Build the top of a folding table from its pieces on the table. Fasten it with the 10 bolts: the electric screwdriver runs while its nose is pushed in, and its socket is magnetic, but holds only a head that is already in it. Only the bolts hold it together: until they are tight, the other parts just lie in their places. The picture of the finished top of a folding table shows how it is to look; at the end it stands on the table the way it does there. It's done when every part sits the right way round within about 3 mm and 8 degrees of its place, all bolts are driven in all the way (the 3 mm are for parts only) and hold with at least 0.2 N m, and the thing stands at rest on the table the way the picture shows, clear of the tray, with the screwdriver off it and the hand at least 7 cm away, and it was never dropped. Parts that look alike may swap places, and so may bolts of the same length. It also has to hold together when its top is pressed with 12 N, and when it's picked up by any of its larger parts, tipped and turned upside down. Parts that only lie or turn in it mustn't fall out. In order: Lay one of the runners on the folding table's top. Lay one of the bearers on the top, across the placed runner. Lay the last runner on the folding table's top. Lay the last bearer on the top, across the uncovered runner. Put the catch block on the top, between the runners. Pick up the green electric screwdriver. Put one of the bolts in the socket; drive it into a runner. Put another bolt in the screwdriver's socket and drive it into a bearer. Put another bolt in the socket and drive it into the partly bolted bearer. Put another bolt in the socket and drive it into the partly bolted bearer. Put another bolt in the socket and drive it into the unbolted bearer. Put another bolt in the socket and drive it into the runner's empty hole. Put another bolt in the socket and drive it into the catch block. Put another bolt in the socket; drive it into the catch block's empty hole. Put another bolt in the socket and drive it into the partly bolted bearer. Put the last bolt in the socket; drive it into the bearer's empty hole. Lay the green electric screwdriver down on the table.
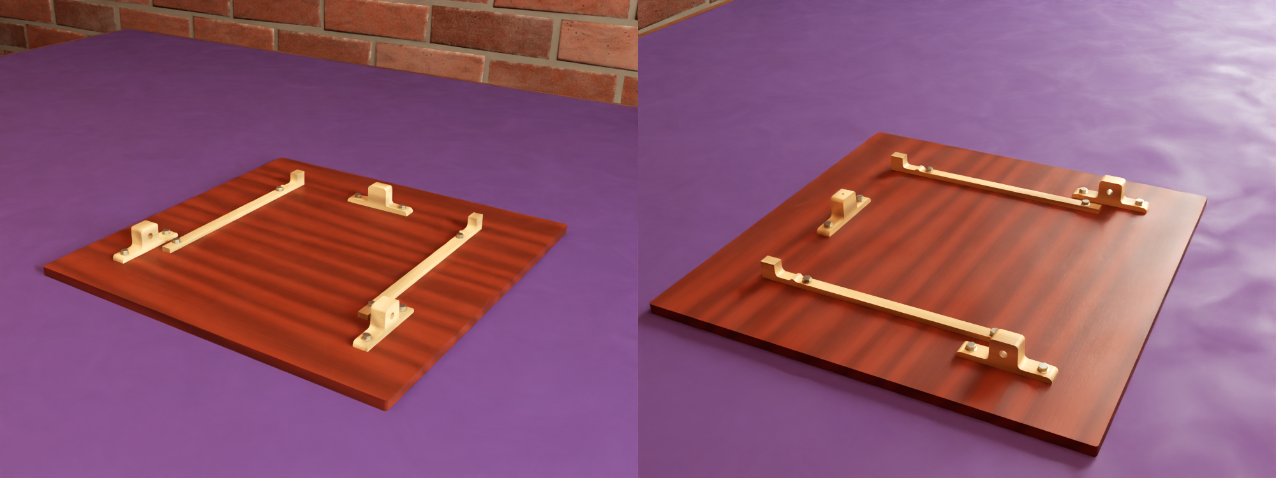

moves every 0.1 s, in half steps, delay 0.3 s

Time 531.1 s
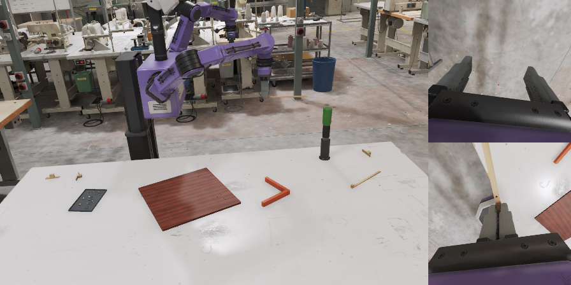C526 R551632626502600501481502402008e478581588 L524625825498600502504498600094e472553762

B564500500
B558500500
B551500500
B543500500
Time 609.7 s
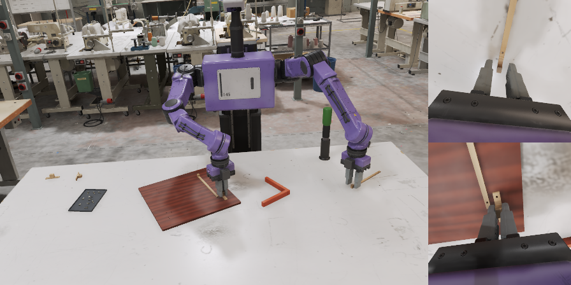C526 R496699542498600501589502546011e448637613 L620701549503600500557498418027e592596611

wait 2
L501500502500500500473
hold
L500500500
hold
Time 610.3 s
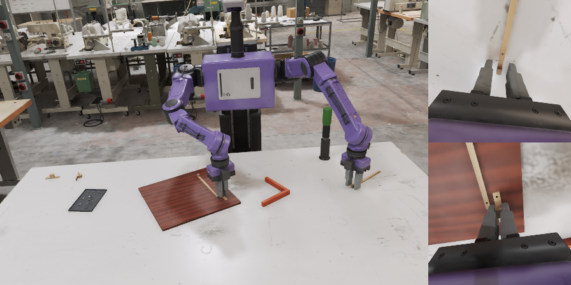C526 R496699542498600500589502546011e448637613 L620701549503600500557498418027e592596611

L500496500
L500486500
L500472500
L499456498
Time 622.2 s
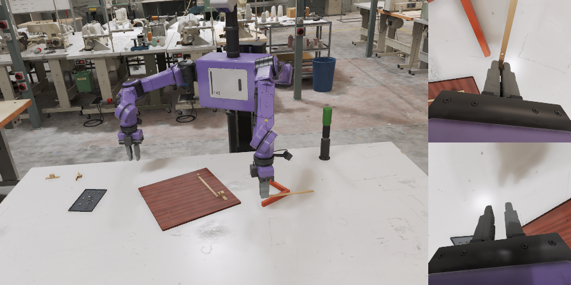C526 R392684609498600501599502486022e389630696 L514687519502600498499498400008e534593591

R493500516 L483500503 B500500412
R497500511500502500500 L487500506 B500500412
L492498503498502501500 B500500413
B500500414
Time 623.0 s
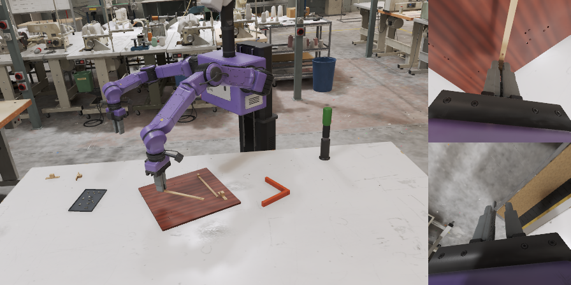C526 R365684682499600502580502440022e405630763 L428687545501600497451498413008e479595600

R500500481500496500500 L518500487 B500500428
R498500478 L520500483500496500500 B500500432
R498500473500494500500 L523500476500496500500 B500500438
R495498470500494500500 L524500474500494500500e504490495 B500500443
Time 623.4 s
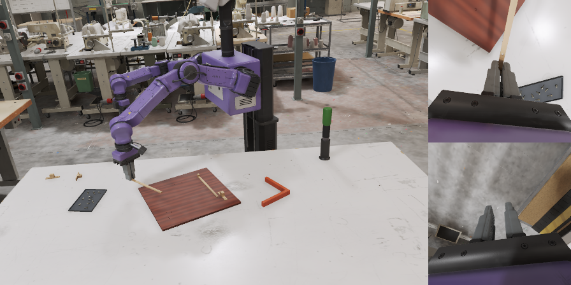C526 R365684717499600502564502424022e422630786 L397687569500600497433498426008e458594611

R493498466500494500500 L528500469500494500500 B500500449
R491498463500494500500 L527500467500492500500 B500500455
R490500461500492500500 L527500464500492500500 B500500462
R488500458500492500500 L529500459500492500500 B500500468
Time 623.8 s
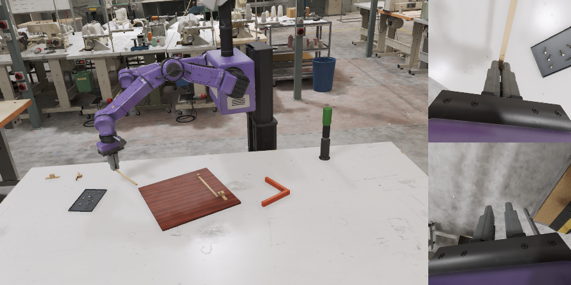C526 R370684742500600502551502414022e436630798 L377687591500600497421498438008e445592622

R487500456500492500500 L529500456500492500500 B500500475
R485500453500492500500 L531500455500492500500 B500500483
R484500451500490500500 L533500454500490500500 B500500491
R484498451500490500500 L533500451500490500500 B501500497
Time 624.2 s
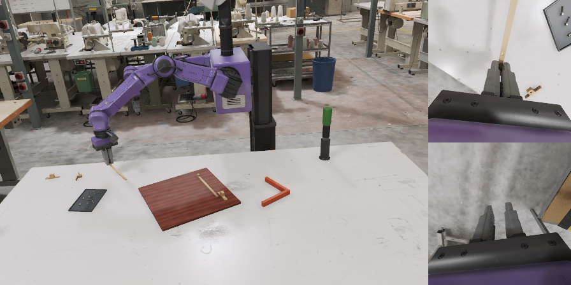C526 R373684751500600502546502411022e443630801 L371687599499600497418498443008e439590627

R484498456500492500500 L533500454 B507500500
R487498463500494500500 L524500464500494500500 B517500500
R488502477500496500500 L516502476501496497500 B528500500
R489506486 L505504485 B538500500
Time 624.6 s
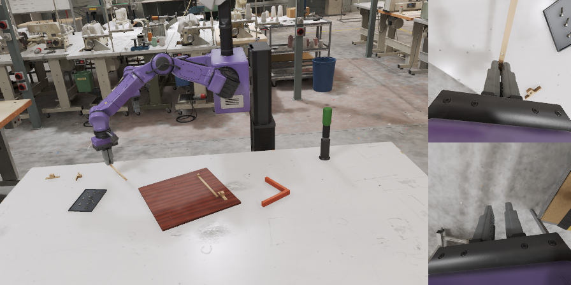C526 R371683746501600502549502413022e439629797 L374686595499600497420498440008e438588625

R493506493500498500500 B547500501
B554500501
B560500500
B565500500
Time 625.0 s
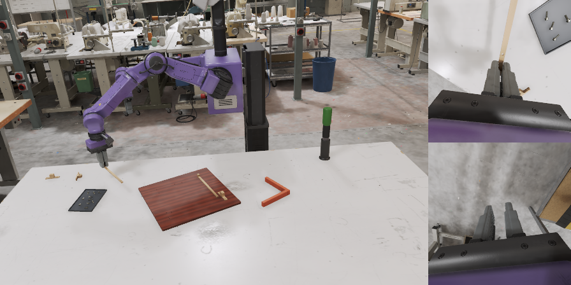C526 R358684743500600502551502414022e423629794 L364686591500600498421498439008e424587623

B569500500
B571500500
B571500500
B569500500
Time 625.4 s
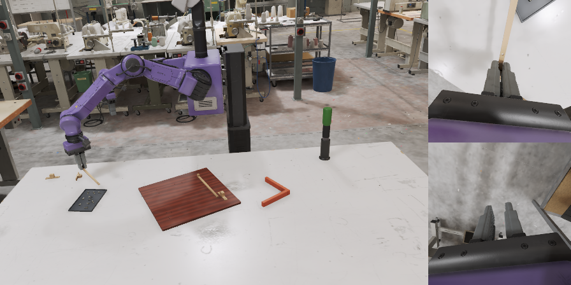C526 R328684742500600502551502414022e396629794 L334686590500600498421499438008e398587623

B566500500
B561500500
B555500500
B548500500
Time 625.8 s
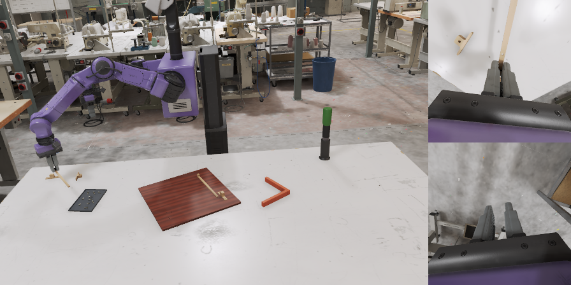C526 R302684741500600502551502414022e367629793 L308687590500600498421499438008e368587622

B540500500
B530500500
B519500500
B509500500
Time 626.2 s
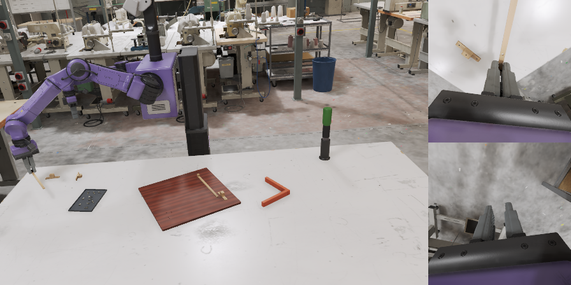C526 R279684741501600502551502414022e346629793 L286687589500600498421499438008e348587622

R503494498 L506496499499498503500 B502500504
R501496490500498500500 L511496491 B500500512
R493498474500496500500 L520498476500494500500 B500500522
R489500455500492500500 L530502458500492500500 B500500532
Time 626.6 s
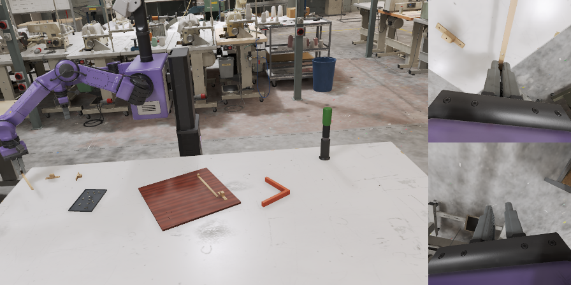C526 R272684740501600502551502414022e341629792 L279687589500600498421499438008e343587621

R486500443500490500500 L540504447500490500500 B500500542
R489498436501488502500 L551502445500488500500 B500500551
R493498436501488502500 L554498447500488500500 B500500559
R497498438501488502500 L553498453500488500500e517486482 B499500565
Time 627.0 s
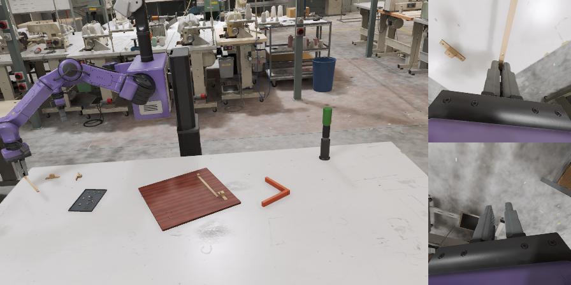C526 R269684726501600502559501419022e331629780 L290687576500600497428498431008e351585613

R498500444500490500500 L551500461500490500500 B500500571
R502500450500490500500 L548500468500492500500 B500500576
R504500457500492500500 L544500475500492500500 B500500580
R507500462498492501500 L538500481500492500500 B500500582
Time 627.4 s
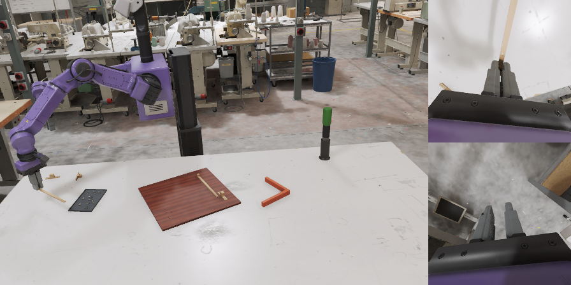C526 R267684683500600502579502438022e316629753 L328687545501600497449498414008e371583598

R509498473 L532498487 B500500584
R507498481 L522498493 B500500584
B500500582
R502498499 L503498501 B500500579
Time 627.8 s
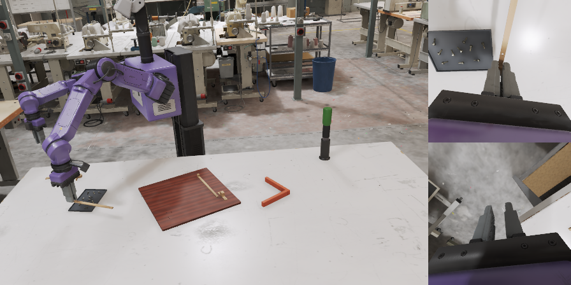C526 R275684646499600502591501459022e307628721 L367687526501600498472498404008e399581587

R497500507 L492498503 B500500575
R492500514500502500500 L482498502500502500500 B500500570
R485500521500504500500 L471498502500504500500 B500500564
R479500527500506500500 L461500501500506500500 B500500557
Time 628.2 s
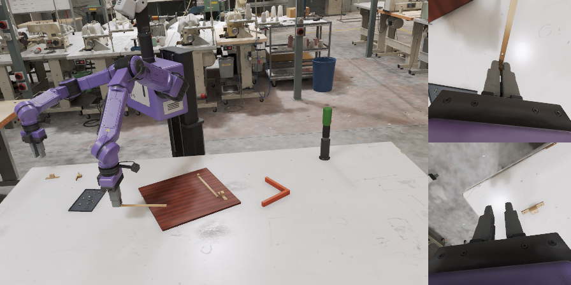C526 R292684611499600501598501483022e305628693 L411687518502600498496498400008e426581584

R473500533500508500500 L453500501500508500500 B500500548
R469500538500508500500 L445500499500510500500 B500500539
R463500542500510500500 L437498497500510500500 B500500530
R460500546500512500500e471510544 L430498497500510500500 B500500520
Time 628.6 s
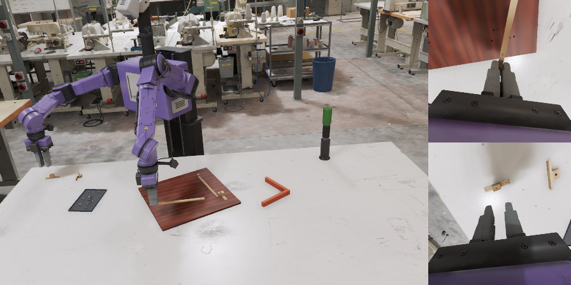C526 R307684591498600501600502499022e305629676 L440687518502600499512498401008e442582586

R457500548500512500500 L426498494500512500500 B500500510
R453500550500512500500 L423500494500512500500
R459500547500512500500 L430500494500512500500
R468500536 L446500496
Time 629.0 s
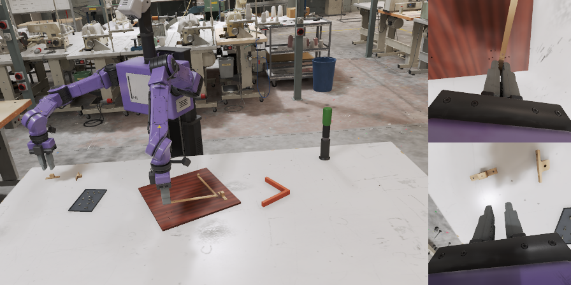C526 R310684588498600501600502501022e302630675 L444687519502600499514498401008e446584588

R480500524502506499500 L463500497498506501500
hold
L493500500
R499500503
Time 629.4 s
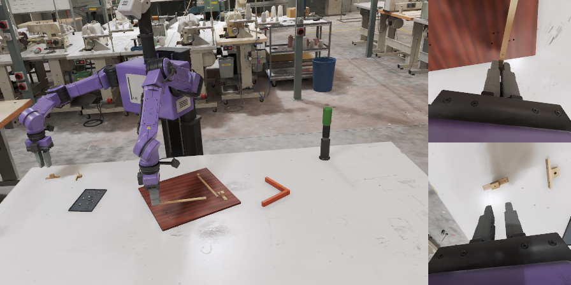C526 R304684595498600501600502495022e298630681 L434687518502600499509498400008e442587588

hold
hold
hold
hold
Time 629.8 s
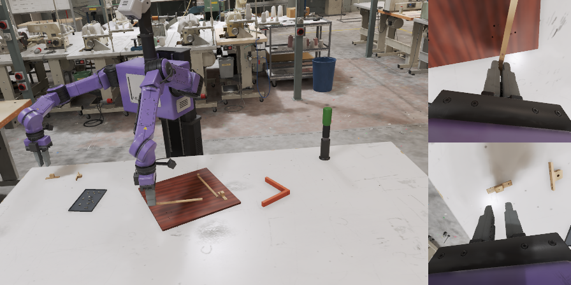C526 R303684596499600502600502495022e298630682 L433687518502600498508498400008e441587588

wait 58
R500500500500498500505 L499500503500502500500
R504500500500494500500 L499500510500508500500
R510502501500486500504 L498500520500514500500
R515502502500474500500 L498500534500526500500
R521504503500464500505 L496502547500536500500
R525504503500454500500 L493500556500546500500
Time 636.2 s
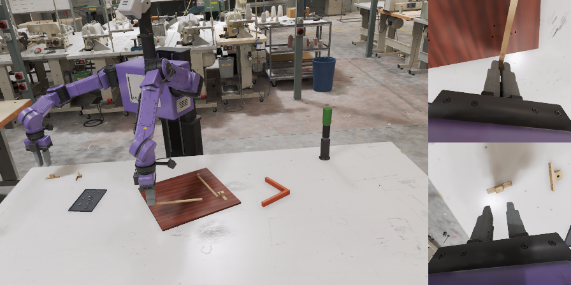C526 R303684596499600502600501496028e298630682 L432687518502600498506498400008e441586589

R530504503500450500504 L494500563502550499500
R532504502500448500500 L493498565502552499500
R533502503500448500505 L495500567502552499500
R533502503499446498500 L496500569500552500500
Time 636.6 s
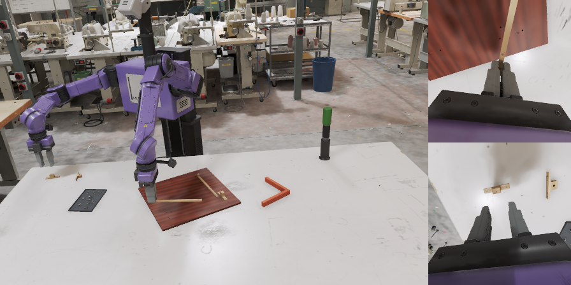C526 R308685597498600501598502519037e298630682 L432687526501600497483498401008e442580592

R533502503499446498504 L494502570500554500500
R534502505500446500500 L496502569500554500500
R531504504500448500505 L496502569502554499500e508468528
R531504504500448500500 L496502569502552499500
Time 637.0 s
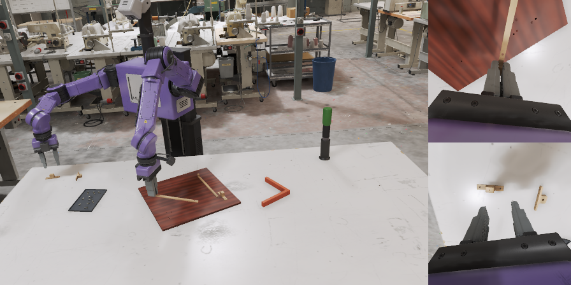C526 R312685597498600501590501543046e298629681 L431687535501600497460498409008e444574596

R531506504500448500504 L496500569500552500500
R531504504500446500500 L493500568500554500500
R531504504499446498505 L492502566500554500500
R533502503499446498500 L492506564502550499500
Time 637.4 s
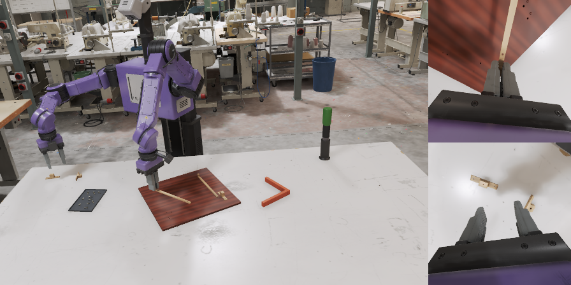C526 R318686599498600500572501569055e298628681 L430687547500600497433498426008e446569600

R533504503500448500504 L492514555502544499500
R533504503500448500500 L493532542500534500500
R530504503500448500505 L495550529500524500500
R533504503500446500500 L499556517
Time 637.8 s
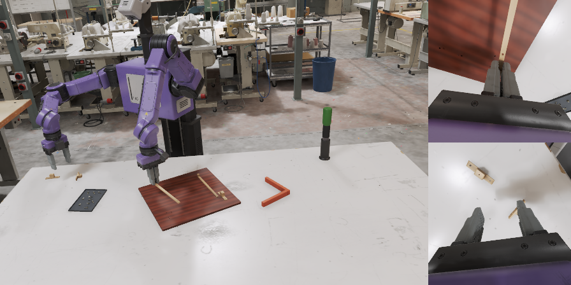C526 R322686600498600500552501585064e298627680 L428688555500600497417498445008e447566603

R533504503500446500504 L501548509
R533504503499446498500 L500530504
R531506504499448498504
R531508504500450500500
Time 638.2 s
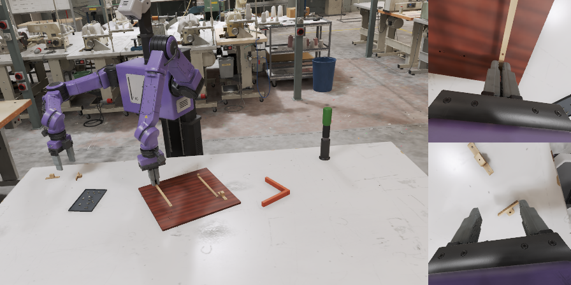C526 R327687601498600499526501597073e299626679 L428695560500600498410499456008e446569600

R528514504498454501500
R523534502500464500500
R517550501500474500500
R510556501
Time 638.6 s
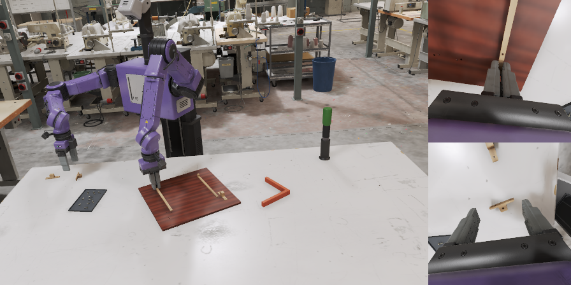C526 R332688602499600499495501600077e299625678 L428697560500600498410498456008e446570599

R504548500500492500504 L500500500
R500532500
hold
R500506500498500501497
